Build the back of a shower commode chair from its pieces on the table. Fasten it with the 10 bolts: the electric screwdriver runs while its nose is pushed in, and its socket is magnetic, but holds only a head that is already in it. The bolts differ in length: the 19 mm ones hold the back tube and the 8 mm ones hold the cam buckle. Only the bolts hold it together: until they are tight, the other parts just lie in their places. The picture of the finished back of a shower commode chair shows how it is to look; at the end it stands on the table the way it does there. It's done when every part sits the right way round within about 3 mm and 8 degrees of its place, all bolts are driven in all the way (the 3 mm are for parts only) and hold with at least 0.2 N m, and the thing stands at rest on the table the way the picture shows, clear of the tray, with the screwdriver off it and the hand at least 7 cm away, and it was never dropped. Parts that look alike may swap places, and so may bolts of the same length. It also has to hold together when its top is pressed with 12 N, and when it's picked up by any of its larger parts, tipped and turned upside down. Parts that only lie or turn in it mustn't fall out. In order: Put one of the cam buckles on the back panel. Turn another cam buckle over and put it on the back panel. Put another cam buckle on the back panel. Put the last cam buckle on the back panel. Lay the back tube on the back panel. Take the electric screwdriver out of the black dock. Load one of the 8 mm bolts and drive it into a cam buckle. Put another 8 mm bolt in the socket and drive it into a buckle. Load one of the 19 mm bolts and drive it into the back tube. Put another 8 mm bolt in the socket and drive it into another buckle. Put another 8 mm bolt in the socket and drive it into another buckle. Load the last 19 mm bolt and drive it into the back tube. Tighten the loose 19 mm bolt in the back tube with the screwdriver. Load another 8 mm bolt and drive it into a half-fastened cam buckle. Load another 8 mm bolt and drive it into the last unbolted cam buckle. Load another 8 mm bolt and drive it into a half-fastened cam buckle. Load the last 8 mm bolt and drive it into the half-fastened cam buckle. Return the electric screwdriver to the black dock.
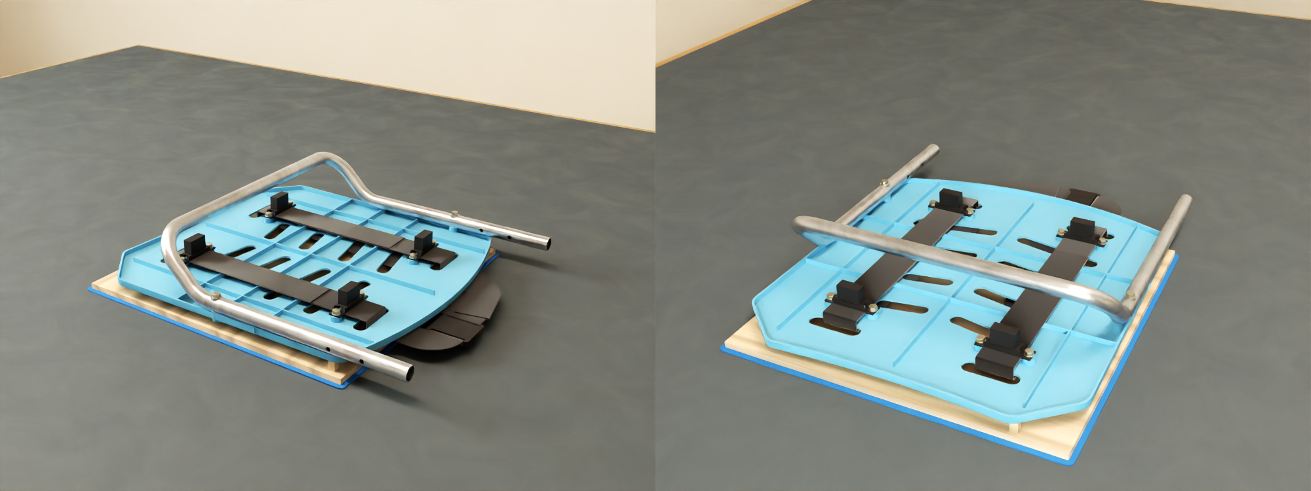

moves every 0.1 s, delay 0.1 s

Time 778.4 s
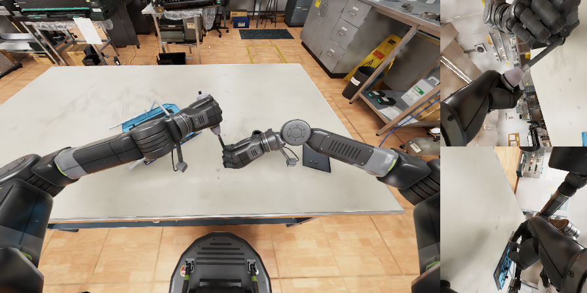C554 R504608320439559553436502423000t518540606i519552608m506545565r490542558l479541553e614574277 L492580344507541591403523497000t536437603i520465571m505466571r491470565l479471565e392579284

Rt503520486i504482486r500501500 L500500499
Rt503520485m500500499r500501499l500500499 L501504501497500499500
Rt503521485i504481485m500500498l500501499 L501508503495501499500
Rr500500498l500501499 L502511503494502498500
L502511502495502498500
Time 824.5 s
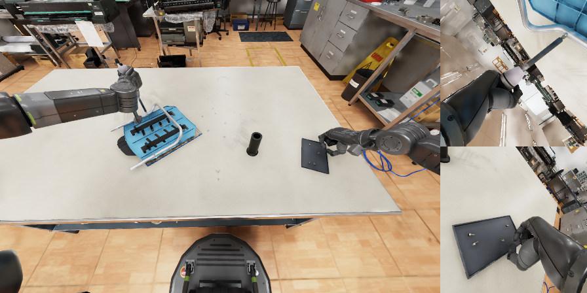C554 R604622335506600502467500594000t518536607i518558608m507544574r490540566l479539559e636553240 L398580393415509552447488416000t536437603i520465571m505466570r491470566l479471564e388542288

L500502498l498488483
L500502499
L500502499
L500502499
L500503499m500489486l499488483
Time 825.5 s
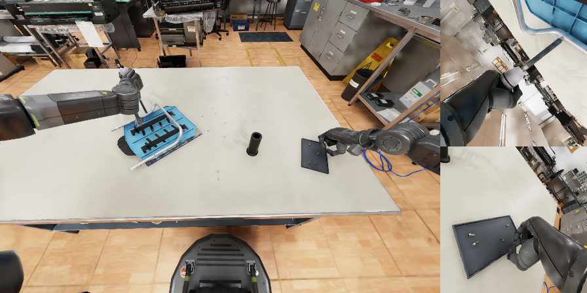C554 R604622335506600502467500594000t518536607i518558608m507544574r490540566l479539559e635553240 L398582394415510552447488416000t536437603i519464571m506466570r491470566l478471564e388543288

hold
hold
Li502490484
L500503499
hold
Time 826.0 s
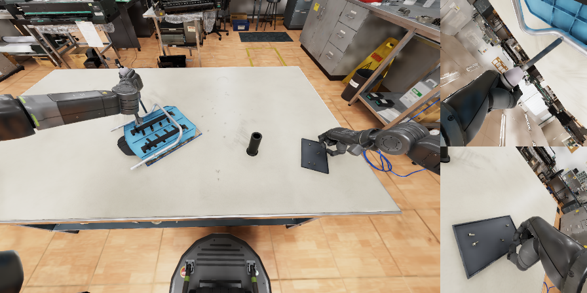C554 R604622335506600502467500594000t518536607i518558608m507544574r490540566l479539559e635553240 L398582394415510552447488416000t536437603i520464571m506466570r491470566l479471564e388543288

hold
hold
hold
L501503498
hold
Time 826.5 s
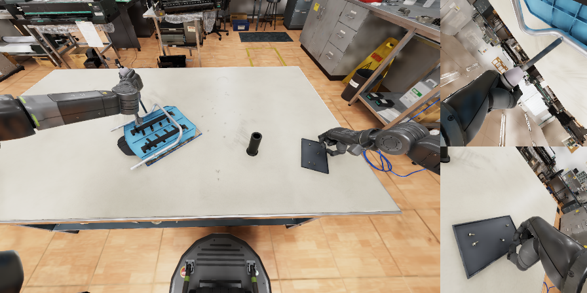C554 R604622335506600502467500594000t518536607i518558608m507544574r490540566l479539559e635553240 L398582394415510552447488416000t536437603i520464571m506466570r491470565l479471564e388543288

Lm500490485
hold
L500503499
hold
hold
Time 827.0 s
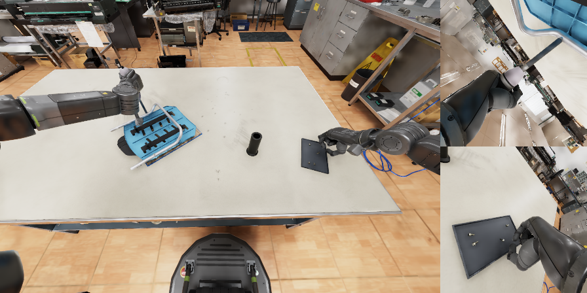C554 R604622335506600502467500594000t518536607i518558608m507544574r490540566l479539559e635553240 L398582394415510552447488416000t536437603i520464571m506466570r491470565l479471564e388543288

L501503499
Lm500489486
hold
hold
L500503498
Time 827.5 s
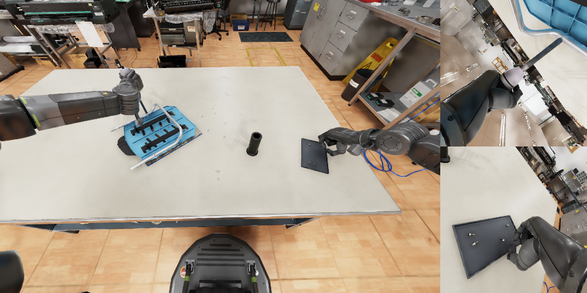C554 R604622335506600502467500594000t518536607i518558608m507544574r490540566l479539559e636553240 L398583394415510552447488416000t536437603i520464571m505466570r491470565l479471564e389543288

Ll499488483
hold
hold
hold
hold
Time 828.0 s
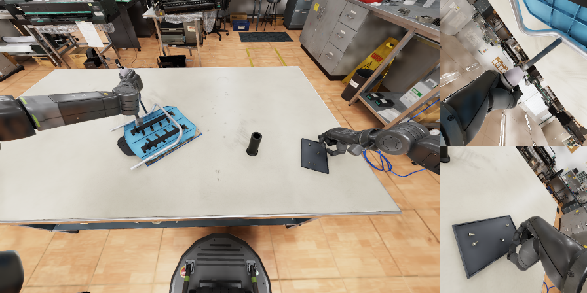C554 R604622335506600502467500594000t518536607i518558608m507544574r490540566l479539559e635553240 L398583394415510552447488416000t536437603i520464571m505466570r491470565l479471564e388543288

L500503499
hold
hold
Lr499486489
L501504499
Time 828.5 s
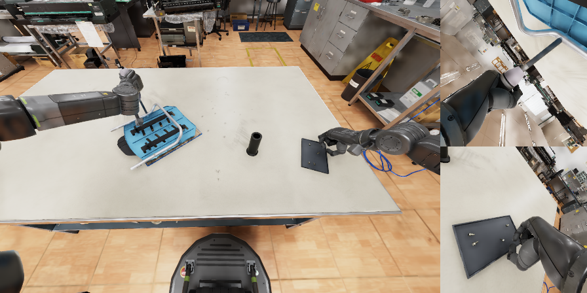C554 R604622335506600502467500594000t518536607i518558608m507544574r490540566l479539559e635553240 L398583394415510552447488416000t536437603i520464571m505466570r491470565l479471564e388543288

hold
hold
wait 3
L500502498
L500501498
L500499498
